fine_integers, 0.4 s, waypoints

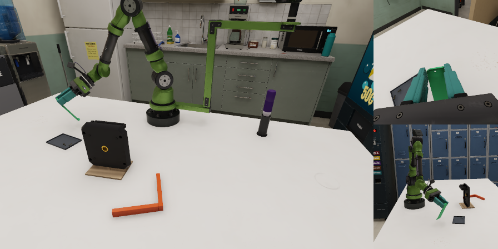R 226 -381 140, 69 -54 -49, -62 -78 -1, 33. Camera 877 353 468, -86 -22 -47, -26 96 3
22559,-38112,14040,23182,-8119,13670,3290

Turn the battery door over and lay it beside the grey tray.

26191,-41306,14625,20357,-7091,16622,3028
